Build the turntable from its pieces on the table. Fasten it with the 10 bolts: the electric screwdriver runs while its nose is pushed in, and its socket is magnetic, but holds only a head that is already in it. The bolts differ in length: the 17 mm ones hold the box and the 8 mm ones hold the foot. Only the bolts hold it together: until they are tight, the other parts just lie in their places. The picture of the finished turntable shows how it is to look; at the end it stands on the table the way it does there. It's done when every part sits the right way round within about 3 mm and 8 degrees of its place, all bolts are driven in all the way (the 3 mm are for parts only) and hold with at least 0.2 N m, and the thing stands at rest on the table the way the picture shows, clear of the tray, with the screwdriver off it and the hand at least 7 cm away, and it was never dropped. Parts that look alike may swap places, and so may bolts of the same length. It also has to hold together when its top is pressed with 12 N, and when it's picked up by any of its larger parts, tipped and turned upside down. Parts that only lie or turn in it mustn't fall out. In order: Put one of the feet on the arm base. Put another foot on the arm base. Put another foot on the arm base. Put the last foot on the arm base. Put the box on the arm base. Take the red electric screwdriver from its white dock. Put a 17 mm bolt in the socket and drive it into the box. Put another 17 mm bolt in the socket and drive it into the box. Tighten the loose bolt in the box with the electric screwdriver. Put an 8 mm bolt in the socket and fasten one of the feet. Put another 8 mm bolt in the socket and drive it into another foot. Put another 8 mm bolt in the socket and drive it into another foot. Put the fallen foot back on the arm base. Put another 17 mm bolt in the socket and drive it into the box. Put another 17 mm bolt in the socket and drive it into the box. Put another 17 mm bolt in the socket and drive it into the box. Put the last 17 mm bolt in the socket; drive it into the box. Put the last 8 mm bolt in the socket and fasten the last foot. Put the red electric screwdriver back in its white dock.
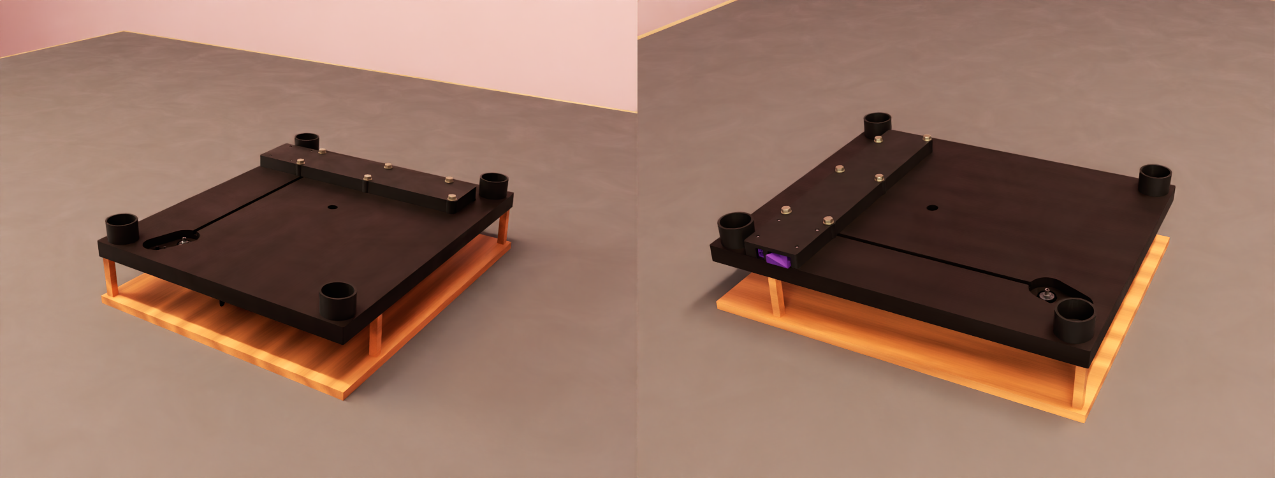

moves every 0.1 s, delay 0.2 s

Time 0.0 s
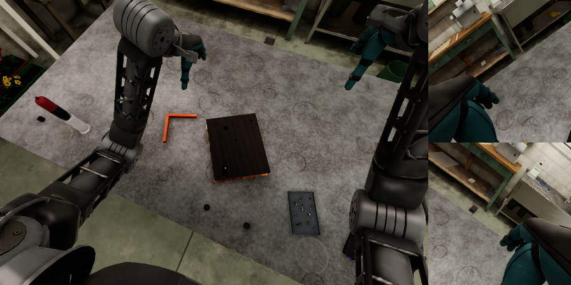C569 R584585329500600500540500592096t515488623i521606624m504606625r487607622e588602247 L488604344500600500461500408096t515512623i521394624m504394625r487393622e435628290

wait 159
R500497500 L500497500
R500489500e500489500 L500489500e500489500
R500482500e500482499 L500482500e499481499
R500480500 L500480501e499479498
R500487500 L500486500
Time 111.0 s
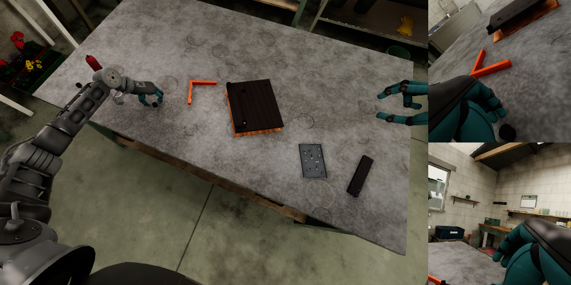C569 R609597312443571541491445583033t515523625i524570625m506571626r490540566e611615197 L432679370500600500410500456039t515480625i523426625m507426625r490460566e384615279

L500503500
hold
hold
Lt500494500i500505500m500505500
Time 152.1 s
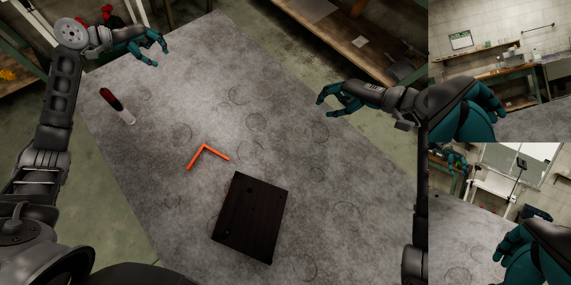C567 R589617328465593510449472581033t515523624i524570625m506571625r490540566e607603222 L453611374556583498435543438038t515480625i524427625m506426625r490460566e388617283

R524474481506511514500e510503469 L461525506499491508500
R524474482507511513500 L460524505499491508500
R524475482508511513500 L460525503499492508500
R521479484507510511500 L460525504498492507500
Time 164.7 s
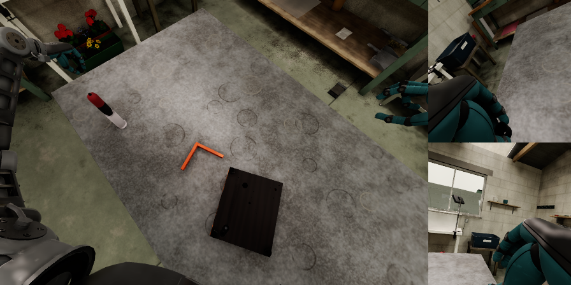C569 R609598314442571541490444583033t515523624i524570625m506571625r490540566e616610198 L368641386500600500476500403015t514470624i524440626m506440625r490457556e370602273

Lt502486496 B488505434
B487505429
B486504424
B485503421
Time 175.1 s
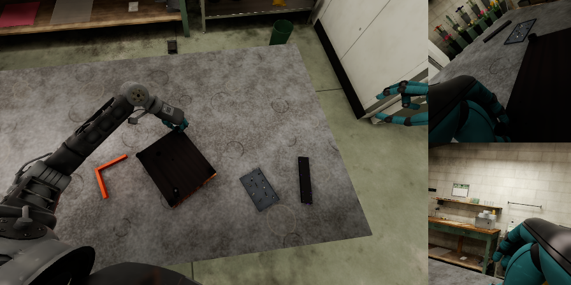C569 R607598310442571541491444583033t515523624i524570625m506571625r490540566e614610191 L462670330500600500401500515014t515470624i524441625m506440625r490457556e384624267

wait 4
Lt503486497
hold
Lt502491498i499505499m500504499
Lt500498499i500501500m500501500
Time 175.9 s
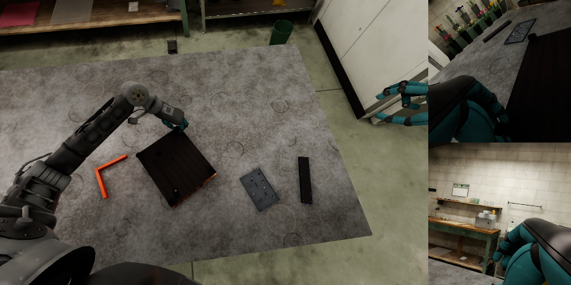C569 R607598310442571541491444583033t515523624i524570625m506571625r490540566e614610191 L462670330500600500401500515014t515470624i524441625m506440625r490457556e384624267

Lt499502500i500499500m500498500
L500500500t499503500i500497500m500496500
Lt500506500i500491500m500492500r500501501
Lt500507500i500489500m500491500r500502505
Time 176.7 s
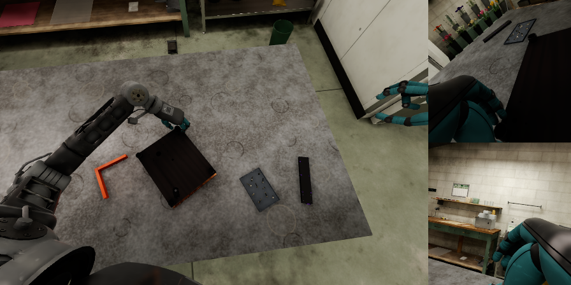C569 R607598310442571541491444583033t515523624i524570625m506571625r490540566e614610191 L462670330500600500401500515033t515478624i524430625m507430625r490459561e384624267

L501483500
L501489500
hold
L500500499
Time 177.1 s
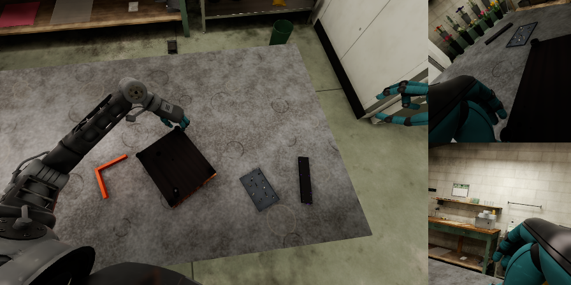C569 R607598310442570541491444583033t515523624i524570625m506571625r490540566e614610191 L462665330500600501401499515033t515477624i524430625m507430625r490460566e383623268

hold
hold
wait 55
R499503498499498499500t500499500i500501500m500501500 L500495500
R497510495498495497500 L500485500
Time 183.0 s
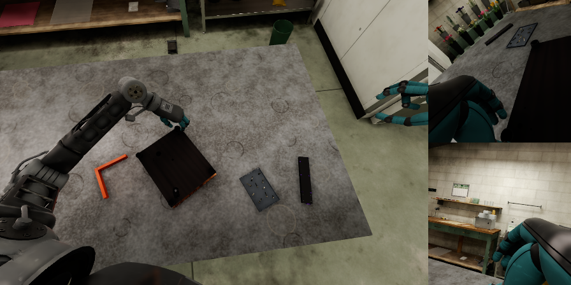C569 R607598310442571541491444583033t515523624i524570625m506571625r490540566e614610191 L462665330500600500401500515033t515477624i524430625m507430625r490460566e383623268

R496518492497491495500t500497500i500503500m500503500 L502472502499499499500
R494526489496487493500 L504460507496496497500
R494530487495485492500t500496500i500504500m500504500 L507456515494493494500
R494530486495485491500 L511459521491491491500
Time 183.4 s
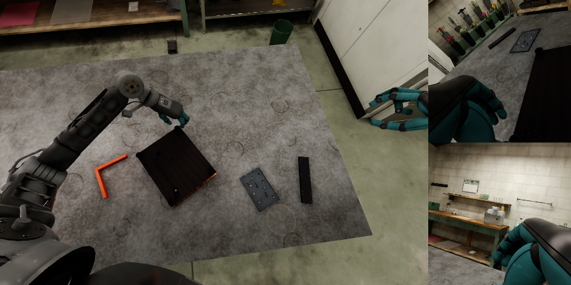C569 R606604307442575533480448583037t515521624i524572625m507573625r490540566e614610192 L463656330501600499401501513033t515477624i524430625m507430625r490460566e383621269

R494531485496484490500t500496500i500504500m500504500 L513463525490489489500
R493531485497484490500 L512463526490489489500
R491532486497484490500t500496500i500504500m500504500 L510463525491489488500
R489532486498485490500 L509464523492488488500
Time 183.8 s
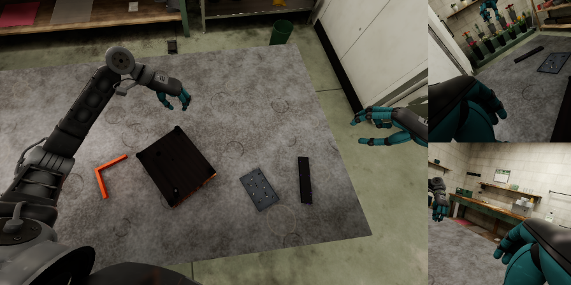C569 R603618300448584515454458578045t515517624i524577625m507577625r490540566e613610194 L468639339515598487401515498033t515477624i524430625m507430625r490460566e388620276

R489532485498485490500t500496500i500504500m500504500 L510465522492488487500
R490531483499484490500m500502500 L512465522493489487500
R492530484500484490500t500496500i500503500m500503500 L513465522494489486500
R492530484501484490500i500502500 L513465521495488486500
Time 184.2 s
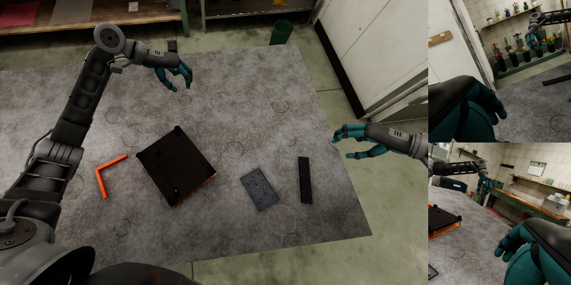C569 R599632293459591501432468566053t515513625i524581625m507581625r490540566e612611195 L474623348535591479407531479033t515477624i524430625m507430625r490460566e394620282

R491529483501485489500i500502500m500502500e501500495 L512467521495488486500
R491527482502485490500t500499500 L512467521496488486500
R492525483503484490500 L511470519497489486500
R491526485503484490500 L509475517498491489500
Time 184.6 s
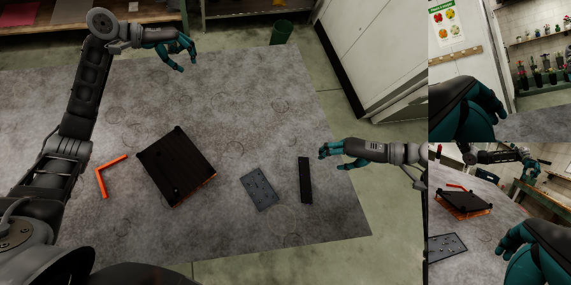C569 R596645285474596495415480548059t515510625i524584625m507584625r490540566e612612194 L480607358557580480421546461033t515477624i524430625m507430625r490460566e400620286

R491530485503485491500 L505483512499494493500
R491536483504485491500 L502492506
R493537483505486492500
R494531487504488494500 L500501499500500499500
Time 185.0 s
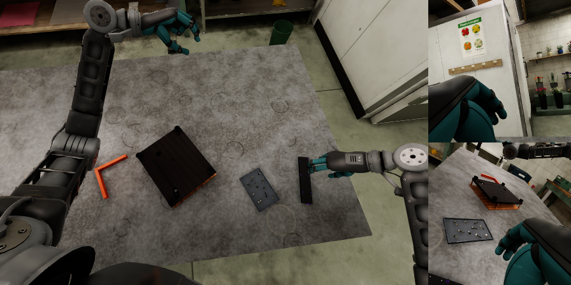C569 R593657279489599496404490526060t515510625i524584625m507584625r490540566e611614191 L484598364569571485433555451033t515477624i524430625m507429625r490460566e405620288

R496520492503492496500
R498509497
R500502499500499499500
hold
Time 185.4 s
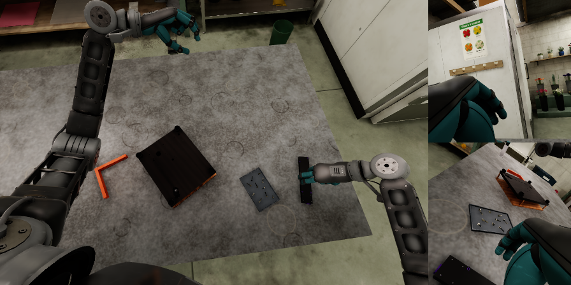C569 R591669274497600500401497510060t515510625i524584625m507584625r490540566e610616187 L484598364570570485433556451033t515477624i524430625m507429625r490460566e405620288

hold
hold
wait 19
R500502500
R500509500
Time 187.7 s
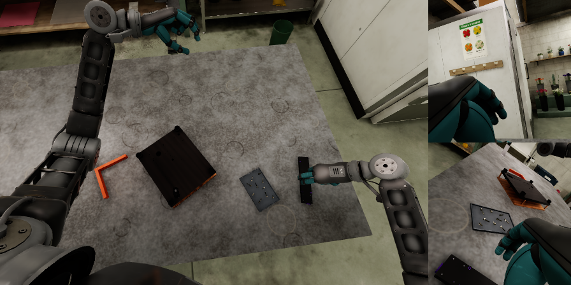C569 R591669274498600500401498510060t515510625i524584625m507584625r490540566e610616187 L484598364570570485433556451033t515477624i524430625m507429625r490460566e405620288

R500517499500501500500
R500522499
R501523500
R501520500
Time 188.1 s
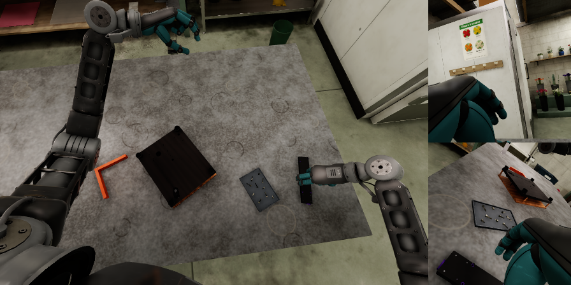C569 R591674273498600500401498511060t515510625i524584625m507584625r490540566e609617187 L484598364570570485433556451033t515477624i524430625m507429625r490460566e405620288

R501515500
R501511500
R500507500
hold
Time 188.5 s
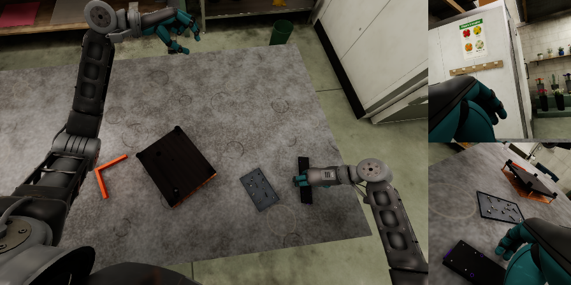C569 R591682273498600500401498511060t515510625i524584625m507584625r490540566e607619188 L484598364570570485433556451033t515477624i524430625m507429625r490460566e405620288

hold
R499502499
hold
hold
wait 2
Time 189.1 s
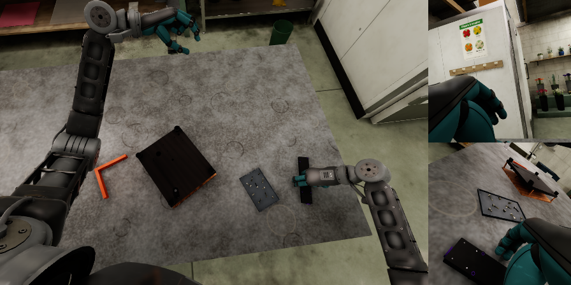C569 R591682273499600500401499511060t515509624i524584625m507584625r490540566e607620188 L484598364570570485433556451033t515477624i524430625m507429625r490460566e405621288

Rt500505500i500495500m500495500
hold
Ri500495500m500495500
R499501499t500505500i500495500m500495500
Ri500495500m500495500
Rt500505500i500495500m500495500
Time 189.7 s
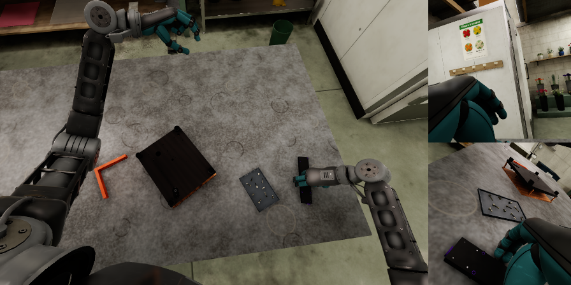C569 R592682273499600500401499511053t515511624i524579625m507578625r490540566e607620188 L484598364570570485433556451033t515477624i524430625m507429625r490460566e405621288

Rt500505500i500495500m500495500
Rt500505500i500495500m500495500
Rt500506500i500495500m500495500
Ri500495500m500495500
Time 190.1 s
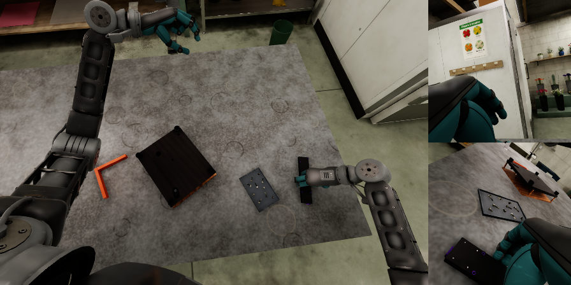C569 R592682273499600500401499511044t515513625i524572625m507572625r490540566e607620188 L484598364570570485433556451033t515477624i524430625m507429625r490460566e405621288

Rt500506500i500495500m500495500
Rt500502500i500495500m500495500
Rt500505499i500499499m500499499
Rt501512498i499497498m499497498r500500498
Rt501520497i499494498m499495498r500500497
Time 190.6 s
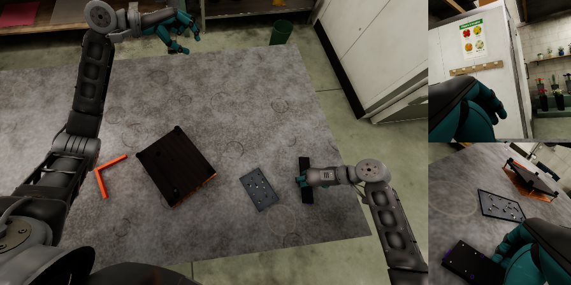C569 R591682273498600500401498511037t515514625i524566626m507566626r490540566e607620188 L484598364570570485433556451033t515477624i524430625m507429625r490460566e405621288

Rt501520496i499492498m500493497r500500497
Ri499491498m500492497r500500497
Rt501519497m500491497r500500497
R499501500r500500497
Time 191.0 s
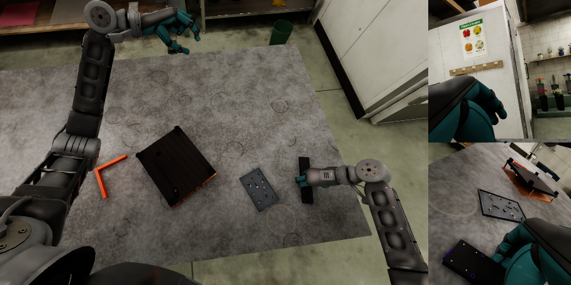C569 R592682273498600500401498511035t515517624i524566625m506567625r490540563e607620188 L484598364570570485433556451033t515477624i524430625m507429625r490460566e405620288

Rr500501497
Rr500501497
hold
Rr500501498
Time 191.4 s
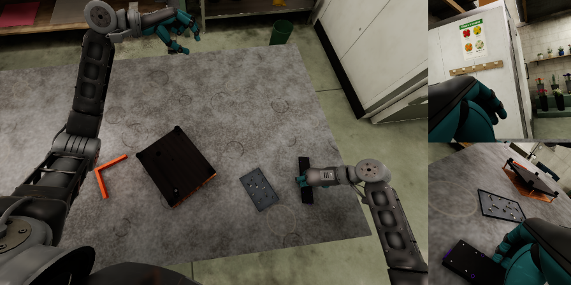C569 R591682273498600500401498511035t515517624i524566625m507566625r490541559e607620188 L484598364570570485433556451033t515477624i524430625m507429625r490460566e405620288

hold
Rr500501499
Rr500501499
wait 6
R500495500
R500485500
R501471501
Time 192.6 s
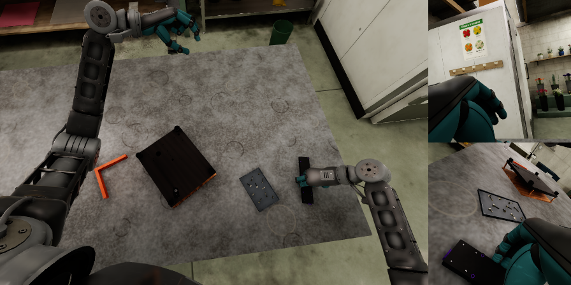C569 R591682273498600500401498511035t515517624i524566625m507566625r490543556e607620188 L484598364570570485433556451033t515477624i524430625m507429625r490460566e405620288

R501459500
R500454499e512484495
R499453499
R500454501
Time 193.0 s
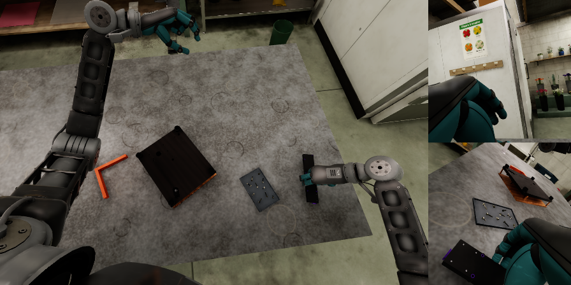C569 R592671273498600500401498511035t515517624i524566625m507566625r490543556e610617187 L484598364570570485433556451033t515477624i524430625m507429625r490460566e405620288

R501455501
R501461500
R500468500
R499480501
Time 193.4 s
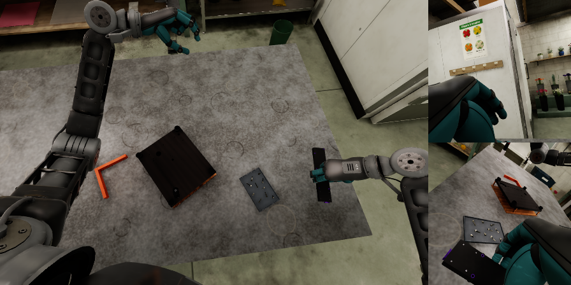C569 R592651273498600500401498511035t515517624i524566625m507566625r490543556e614611187 L484598364570570485433556451033t515477624i524430625m507429625r490460566e405621288

R500491501
hold
hold
hold
